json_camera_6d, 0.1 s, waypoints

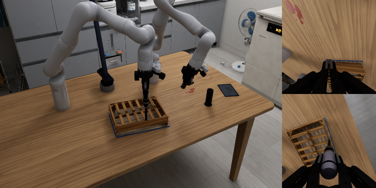R 24 -5 1308, 2 84 55, -2 55 -84, 31. L 258 -55 1537, -30 74 60, 16 66 -74, 2. Camera 955, -1 -84 -55
{"right": {"position": [0.024, -0.005, 1.308], "rotation": [0.999, -0.006, -0.033, -0.024, 0.547, -0.837], "gripper": 0.031}, "left": {"position": [0.258, -0.055, 1.537], "rotation": [0.940, 0.125, 0.318, 0.161, 0.658, -0.735], "gripper": 0.002}}

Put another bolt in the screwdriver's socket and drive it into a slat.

{"right": {"position": [0.023, -0.001, 1.311], "rotation": [1.000, 0.000, -0.031, -0.026, 0.548, -0.836], "gripper": 0.021}, "left": {"position": [0.258, -0.055, 1.537], "rotation": [0.940, 0.125, 0.318, 0.161, 0.658, -0.735], "gripper": 0.000}}
